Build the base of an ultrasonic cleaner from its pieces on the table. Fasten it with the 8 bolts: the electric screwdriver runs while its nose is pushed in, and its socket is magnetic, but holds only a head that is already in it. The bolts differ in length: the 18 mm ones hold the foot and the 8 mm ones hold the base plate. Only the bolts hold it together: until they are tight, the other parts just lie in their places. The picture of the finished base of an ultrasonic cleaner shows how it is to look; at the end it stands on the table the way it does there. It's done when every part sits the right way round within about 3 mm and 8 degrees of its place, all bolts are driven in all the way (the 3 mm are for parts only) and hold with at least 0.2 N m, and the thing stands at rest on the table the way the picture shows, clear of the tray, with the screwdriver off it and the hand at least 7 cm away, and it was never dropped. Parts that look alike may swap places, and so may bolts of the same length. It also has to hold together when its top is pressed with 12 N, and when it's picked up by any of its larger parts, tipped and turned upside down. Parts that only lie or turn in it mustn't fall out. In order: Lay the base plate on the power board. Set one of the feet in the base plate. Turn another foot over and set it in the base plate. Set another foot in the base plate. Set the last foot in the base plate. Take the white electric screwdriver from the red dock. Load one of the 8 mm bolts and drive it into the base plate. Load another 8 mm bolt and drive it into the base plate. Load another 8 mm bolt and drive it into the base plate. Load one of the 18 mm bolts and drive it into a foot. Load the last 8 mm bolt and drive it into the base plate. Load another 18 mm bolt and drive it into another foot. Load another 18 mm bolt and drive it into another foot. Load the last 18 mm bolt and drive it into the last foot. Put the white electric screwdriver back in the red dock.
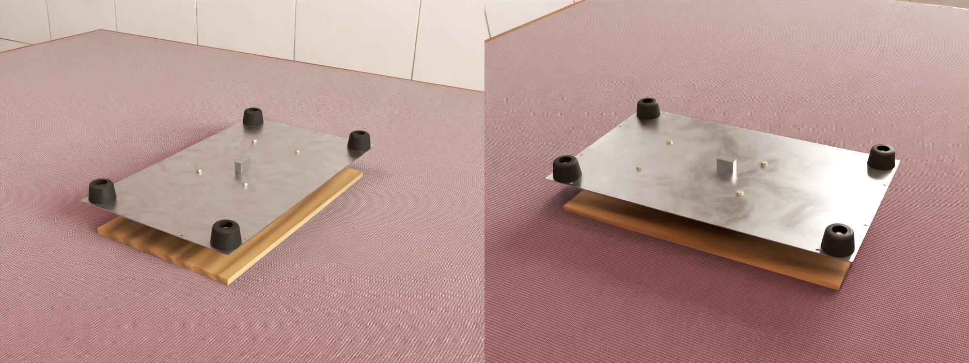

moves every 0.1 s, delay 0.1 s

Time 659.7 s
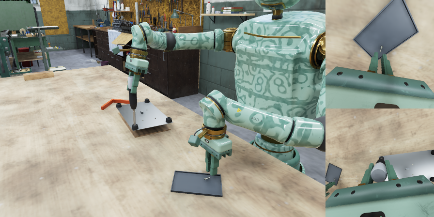C522 R471571474476596487453500588031e508533548 L539616404501600500453500588011e607574386

hold
hold
R501504500
hold
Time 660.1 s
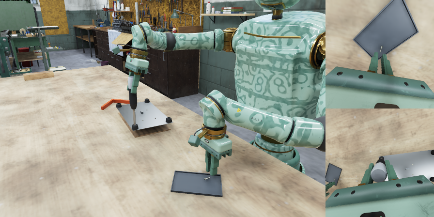C522 R471571474476596487453500588031e508533548 L539616404501600500453500588011e607574386

R500504500
hold
hold
hold
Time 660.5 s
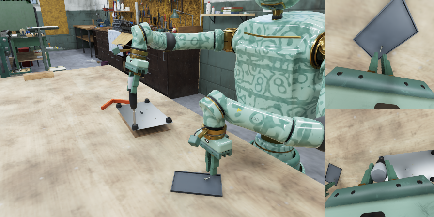C522 R471571474476596487453500588031e508533548 L539616404501600500453500588011e607574386

hold
hold
hold
hold
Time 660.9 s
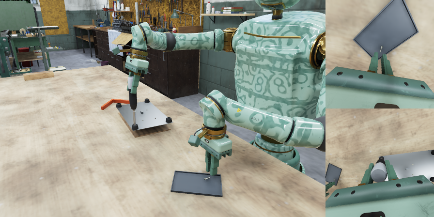C522 R471571474476596487453500588031e508533548 L539616404501600500453500588011e607574386

hold
hold
hold
hold
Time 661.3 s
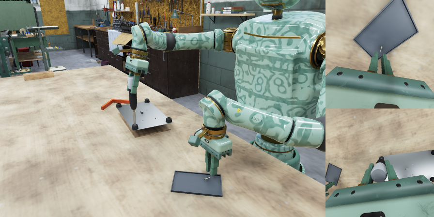C522 R471571474476596487453500588031e508533548 L539616404501600500453500588011e607574386

hold
hold
hold
hold
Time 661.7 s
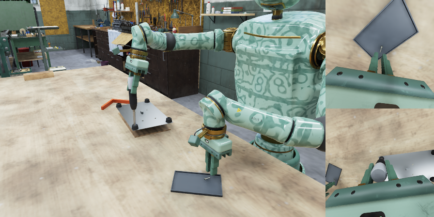C522 R471571474476596487453500588031e508533548 L539616404501600500453500588011e607574386

hold
hold
hold
hold
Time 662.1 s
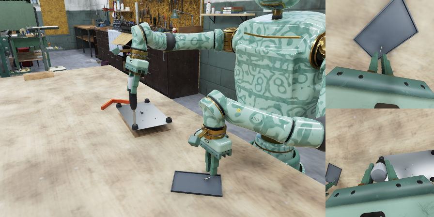C522 R471572474476596487453500588031e508533548 L539616404501600500453500588011e607574386

hold
hold
hold
hold
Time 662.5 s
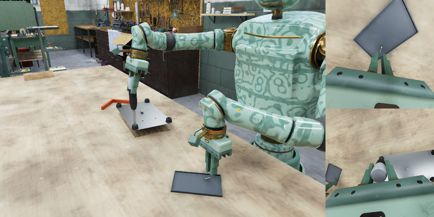C522 R471572474476596487453500588031e508533548 L539616404501600500453500588011e607574386

hold
hold
hold
L500501500500500500503
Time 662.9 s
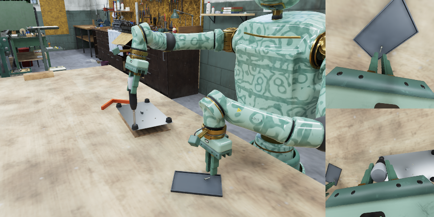C522 R471572474476596487453500588031e508533548 L539616404501600500453500588011e607574386

L500502500
L499503500500500500495
L498503499
R500503500 L497504498
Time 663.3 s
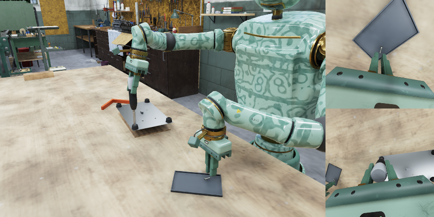C522 R471572474476596487453500588031e508533548 L538617404501600500453500588008e607574386

L496505498
L497505499
R501503500 L498505500
L499505500
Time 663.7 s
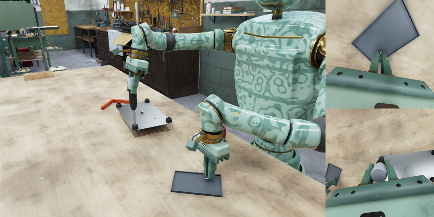C522 R471572474476596487453500588031e508533548 L537619403501600500453500588008e606575387

L500505500
R500504500 L501504500
hold
R501504500 L500501500
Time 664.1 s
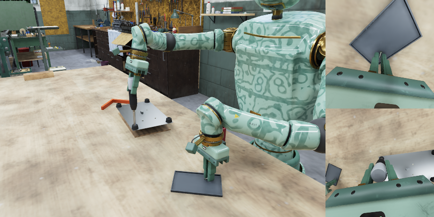C522 R471572474476596487453500588031e508533548 L537621403501600500453500588008e607576388

hold
hold
R500504500
hold
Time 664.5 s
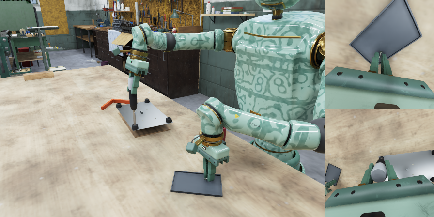C522 R471572474476596487453500588031e508534548 L537621403501600500453500588008e607576388

R500504500
R500504500
hold
R500504500
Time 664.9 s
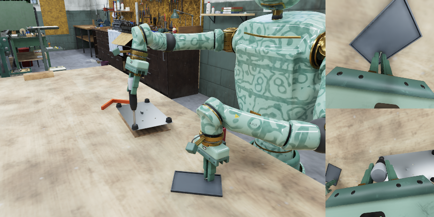C522 R471572474476596487453500588031e508534548 L537621403501600500453500588008e607576388

hold
R500505500
hold
hold
